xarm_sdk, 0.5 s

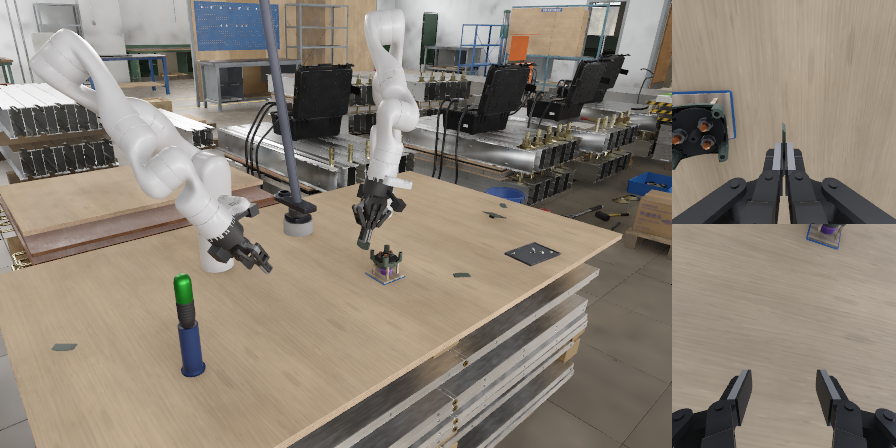R 353 -369 137, 1 58 -81, 97 19 14, 57. L 403 -69 151, 0 -30 -95, -3 -95 30, 2. Camera 1218 -855 645, -71 59 -38, 64 77 1
right.set_servo_cartesian([353.1, -368.8, 136.7, 170.0, -34.4, 106.7])
right.set_gripper_position(569)
left.set_servo_cartesian([403.2, -68.8, 151.1, 162.3, -0.5, -1.8])
left.set_gripper_position(18)

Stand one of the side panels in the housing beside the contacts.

right.set_servo_cartesian([310.5, -489.8, 121.7, 169.1, -22.1, 117.4])
left.set_servo_cartesian([403.3, -20.2, 122.5, 179.9, -0.3, -2.8])
left.set_gripper_position(1)
